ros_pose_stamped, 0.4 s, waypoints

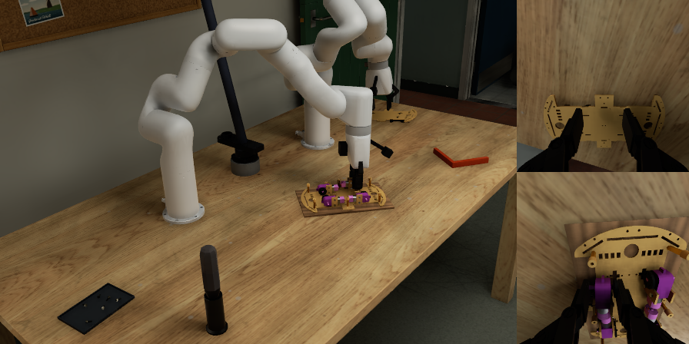R 391 91 48, 1 -6 -100, 71 -70 5, 36. L 143 635 84, 10 3 -99, -95 -30 -10, 54. Camera 1227 -1187 815, -63 64 -44, 73 68 -6
right_pose: {position: {x: 0.3911, y: 0.0909, z: 0.0480}, orientation: {x: 0.922, y: 0.386, z: -0.005, w: 0.032}}
right_gripper: {position: 0.0356}
left_pose: {position: {x: 0.1434, y: 0.6349, z: 0.0836}, orientation: {x: -0.806, y: 0.590, z: -0.031, w: 0.041}}
left_gripper: {position: 0.0543}

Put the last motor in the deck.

right_pose: {position: {x: 0.3896, y: 0.0916, z: 0.0451}, orientation: {x: 0.930, y: 0.362, z: -0.009, w: 0.056}}
right_gripper: {position: 0.0003}
left_pose: {position: {x: 0.1433, y: 0.6351, z: 0.0836}, orientation: {x: -0.806, y: 0.590, z: -0.031, w: 0.041}}
